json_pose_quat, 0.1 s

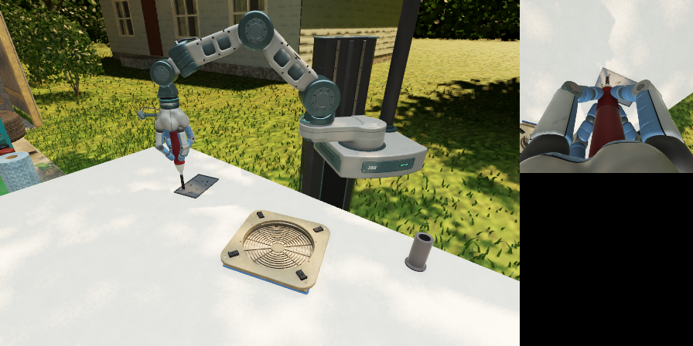R -12 -623 145, 1 0 -100, -55 83 -1, 27, tips 0 -21 157, 24 0 157, 0 26 156, -23 0 157. Base. Camera 879 -497 523, -87 15 -47, 17 98 0
{"arm": {"position": [-0.012, -0.623, 0.145], "rotation": [0.006, -0.289, 0.957, -0.002], "gripper": 0.027, "thumb": [0.000, -0.021, 0.157], "index": [0.024, 0.000, 0.157], "middle": [0.000, 0.026, 0.156], "ring": [-0.023, 0.000, 0.157]}, "base": [0.000, 0.000, 0.000]}

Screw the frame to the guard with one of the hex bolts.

{"arm": {"position": [-0.012, -0.622, 0.146], "gripper": 0.013, "thumb": [-0.001, 0.000, 0.144], "index": [-0.011, -0.002, 0.133], "middle": [-0.005, -0.013, 0.128], "ring": [0.017, -0.002, 0.131]}}
